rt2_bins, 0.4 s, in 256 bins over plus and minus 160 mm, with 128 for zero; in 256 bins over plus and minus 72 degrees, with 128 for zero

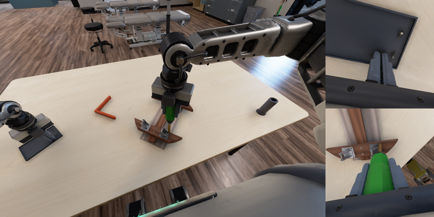R 351 -113 200, 0 0 -100, -57 -82 0, 33. L 484 424 15, 0 0 -100, 63 -78 1, 2. Base. Head -15 50. Camera 114 -20 521, 62 -17 -77, -26 -97 0

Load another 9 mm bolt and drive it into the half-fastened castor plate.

0 128 128 124 128 128 128 201 128 128 136 128 128 128 255 128 128 128 128 128
